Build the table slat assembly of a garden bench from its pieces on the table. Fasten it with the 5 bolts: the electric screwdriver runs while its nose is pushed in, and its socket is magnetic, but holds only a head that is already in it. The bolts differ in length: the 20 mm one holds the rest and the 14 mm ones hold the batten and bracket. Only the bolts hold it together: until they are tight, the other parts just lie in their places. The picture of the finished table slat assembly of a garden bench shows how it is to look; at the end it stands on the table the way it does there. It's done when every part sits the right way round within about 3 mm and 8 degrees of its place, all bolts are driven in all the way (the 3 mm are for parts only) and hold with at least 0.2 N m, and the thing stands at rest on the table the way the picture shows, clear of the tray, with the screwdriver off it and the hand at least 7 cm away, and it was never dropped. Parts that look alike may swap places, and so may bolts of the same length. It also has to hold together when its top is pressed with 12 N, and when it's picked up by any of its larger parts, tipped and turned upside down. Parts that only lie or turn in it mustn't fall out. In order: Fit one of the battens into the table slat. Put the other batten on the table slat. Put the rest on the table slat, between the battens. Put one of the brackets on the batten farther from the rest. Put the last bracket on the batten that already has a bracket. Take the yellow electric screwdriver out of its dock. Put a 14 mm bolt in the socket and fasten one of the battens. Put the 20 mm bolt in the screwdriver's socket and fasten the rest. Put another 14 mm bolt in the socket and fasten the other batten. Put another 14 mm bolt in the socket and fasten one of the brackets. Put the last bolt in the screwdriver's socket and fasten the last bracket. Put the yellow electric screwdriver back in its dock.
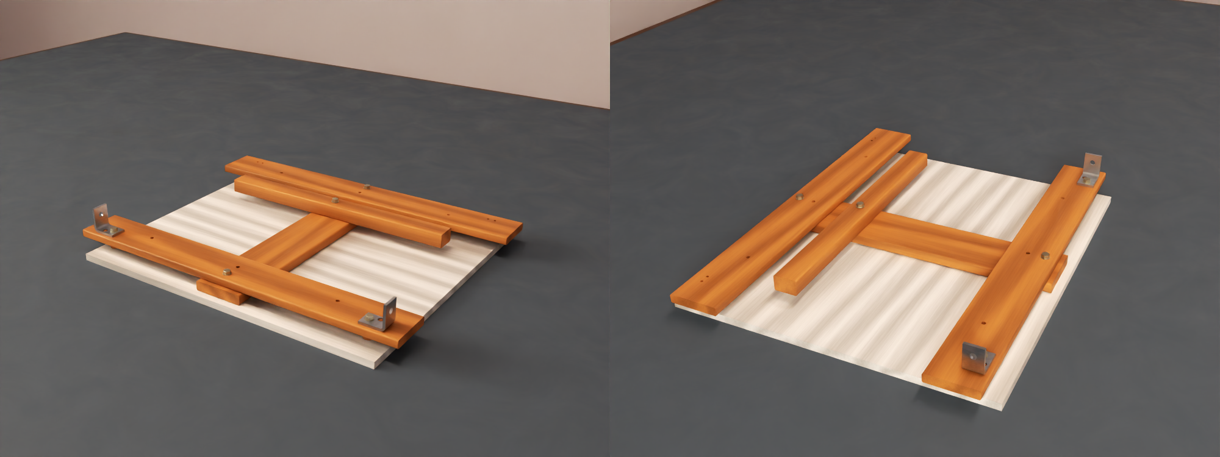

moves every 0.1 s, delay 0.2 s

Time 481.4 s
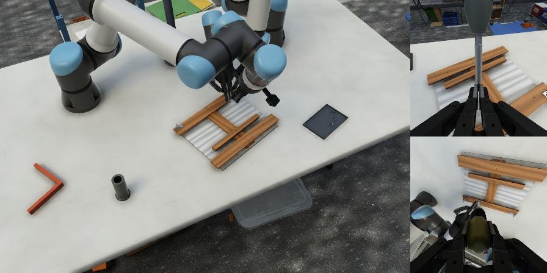C551 R524712461486584552439534429032 L517748486520563425403500475002

hold
R500499500500499500500
hold
hold
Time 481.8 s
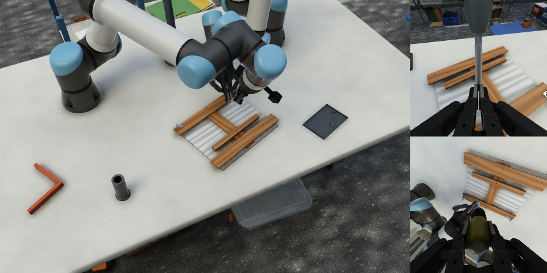C551 R524712461486584552447538425032 L517748486520563425403500475002

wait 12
L500501501
hold
L500501501
hold
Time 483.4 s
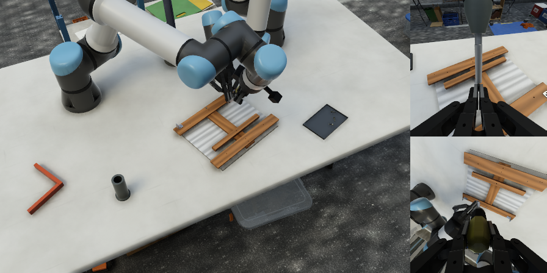C551 R524712461486584552447538425032 L517748486520563425403500475002

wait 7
L500500500
L500499499
R500499499500498500500 L500498499
R500499500501493496500 L500498499
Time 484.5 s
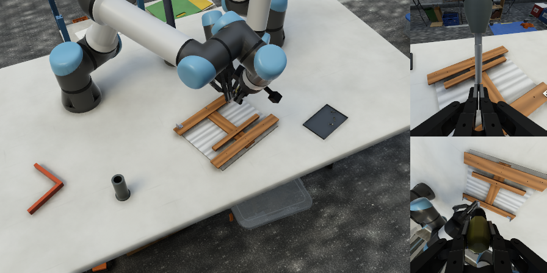C551 R524712461486584552447538424032 L517748486520563425403500475002

R500500500502488493500
R500500500502487492500
R500500500502487493500
R500500501502487492500
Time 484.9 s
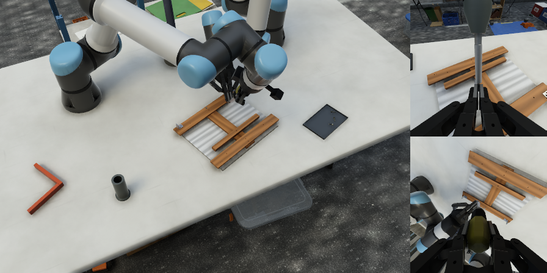C551 R524712461486584552462544419032 L517748486520563425403500474002

R499500501502489493500
R499500500501494497500
R500500500
hold
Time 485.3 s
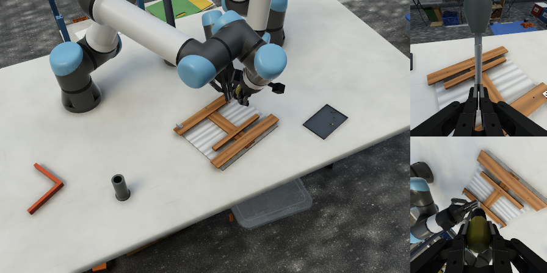C551 R524712461486584552478549415032 L517748486520563425403500475002

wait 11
L500500500
L500501501
L500502502
hold
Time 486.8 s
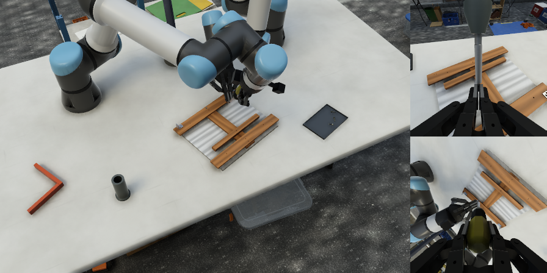C551 R524712461486584552478549415032 L517748486520563425403500475002

hold
hold
hold
hold
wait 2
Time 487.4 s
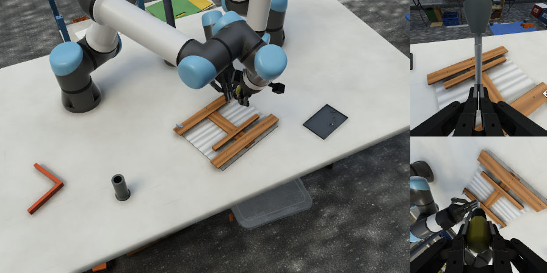C551 R524712461486584552478549416032 L517748486520563425403500475002

hold
hold
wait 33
L500501500500500500514
L500501500500500500505
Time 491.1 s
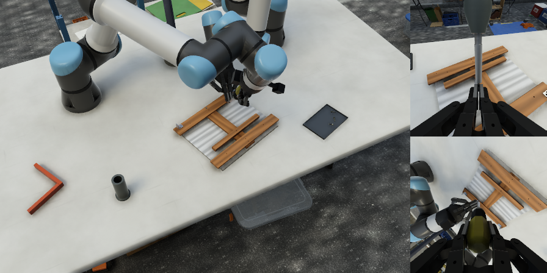C551 R524712461486584552478549416032 L517748486520563425403500475002

hold
hold
hold
hold
